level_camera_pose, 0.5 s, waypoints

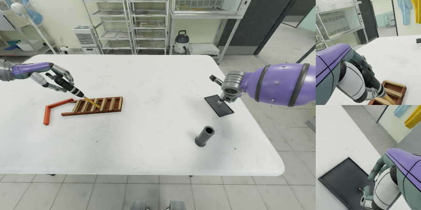R 353 435 383, -3 100 4, 85 1 52, 4, tips 18 33 106, 18 61 108, 7 44 74, -10 40 66. L -375 281 343, 48 88 5, -54 34 -77, 22, tips 15 -25 125, 24 -62 125, 6 -61 126, -10 -43 56. Base. Head 0 50. Camera 1235, 0 77 64, 100 0 0
R588609346497600504585501552004t500500500i500500500m500500500r500500500 L406570336548588505446534423022t500500500i500500500m500500500r500500500 B500500500 E500500

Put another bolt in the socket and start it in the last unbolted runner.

R589613345503600502590496544005t500500499 L406570336548588505446534423007t501477494i498508498m499511495
